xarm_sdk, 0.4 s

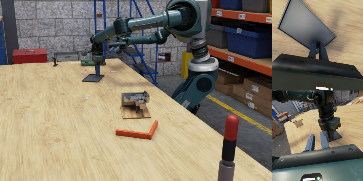R 481 15 900, 9 98 -16, 99 -10 -10, 20. L 547 127 779, 0 0 -100, 49 -87 0, 11. Base. Camera -35 1868 1267, 18 -93 -31, -98 -20 1
right.set_servo_cartesian([480.6, 15.2, 899.6, -148.5, -78.9, 53.0])
right.set_gripper_position(151)
left.set_servo_cartesian([547.2, 126.6, 779.4, -180.0, -0.1, 29.6])
left.set_gripper_position(85)
base.move(0.0, 0.0, 0.0)

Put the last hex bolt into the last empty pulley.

right.set_servo_cartesian([480.6, 15.2, 899.7, -148.4, -78.9, 53.0])
left.set_servo_cartesian([547.1, 125.9, 841.5, -180.0, -0.2, 29.7])
left.set_gripper_position(64)
